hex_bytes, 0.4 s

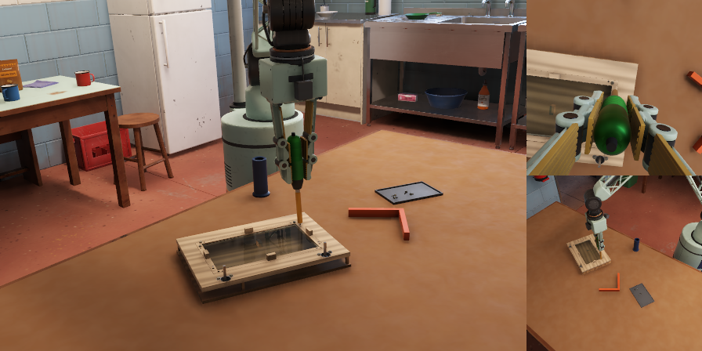R 50 407 1122, 0 100 5, 94 -2 35, 31. Base. Camera 574, -2 35 94, 100 5 0

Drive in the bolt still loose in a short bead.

8168057B4800800800E2F800800800
